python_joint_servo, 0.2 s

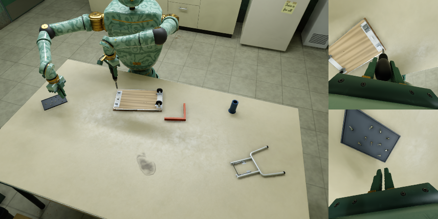R joints 103 71 -104 92 -109 85 101, 510 -428 828, 4 12 -99, -96 27 0, 8. L joints 120 -6 -101 91 135 -93 76, 404 -106 936, 0 0 -100, -71 -70 0, 34. Torso joints 233. Base. Camera 1477 246 1854, -65 -2 -76, -4 100 1
right.servo_j([1.798, 1.231, -1.819, 1.600, -1.903, 1.482, 1.761])
right.gripper.move(0.008)
left.servo_j([2.091, -0.108, -1.755, 1.587, 2.357, -1.618, 1.328])
left.gripper.move(0.034)
torso.move(0.233)
base.move(0.000, 0.000, 0.000)

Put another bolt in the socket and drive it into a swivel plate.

right.servo_j([1.865, 1.229, -1.893, 1.564, -1.911, 1.497, 1.873])
right.gripper.move(0.009)
left.servo_j([2.104, -0.107, -1.748, 1.590, 2.368, -1.625, 1.331])
left.gripper.move(0.024)
torso.move(0.230)
